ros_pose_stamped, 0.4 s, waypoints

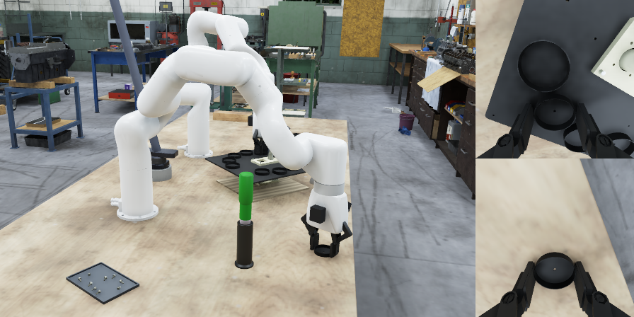R 632 -448 24, 0 0 -100, 86 -50 0, 51. L 371 135 109, 0 0 -100, -27 -96 0, 57. Camera 630 -1581 596, -19 94 -29, 98 21 2
right_pose: {position: {x: 0.6321, y: -0.4480, z: 0.0240}, orientation: {x: 0.867, y: 0.499, z: -0.001, w: 0.002}}
right_gripper: {position: 0.0510}
left_pose: {position: {x: 0.3708, y: 0.1349, z: 0.1092}, orientation: {x: 0.991, y: -0.134, z: 0.001, w: 0.000}}
left_gripper: {position: 0.0569}

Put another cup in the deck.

right_pose: {position: {x: 0.6301, y: -0.4445, z: 0.0364}, orientation: {x: 0.867, y: 0.499, z: -0.001, w: 0.002}}
right_gripper: {position: 0.0416}
left_pose: {position: {x: 0.3718, y: 0.1392, z: 0.1256}, orientation: {x: 0.991, y: -0.134, z: 0.000, w: 0.001}}
left_gripper: {position: 0.0570}
